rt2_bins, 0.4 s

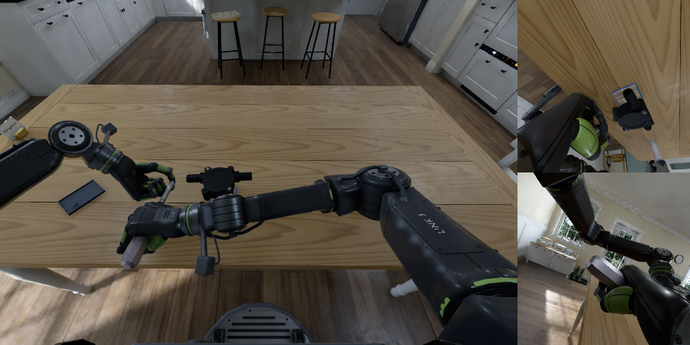R 256 263 151, -20 65 -73, 12 76 64, 0, tips 34 66 101, 20 40 66, 5 39 67, -9 34 62, -22 32 59. L 428 213 155, 11 -97 -21, 27 -18 95, 0, tips 19 -41 105, 19 -54 106, 7 -45 62, -10 -43 56, -22 -42 51. Base. Head 0 50. Camera 99 3 583, 64 0 -77, 0 -100 0

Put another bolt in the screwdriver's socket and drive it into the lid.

0 128 128 128 128 128 128 255 128 127 129 128 128 128 128 128 128 128 128 128 128 128 128 128 126 131 75 129 143 255 128 128 128 128 128 128 128 128 128 128 128 128 128 128 128 128 128 128 128 128
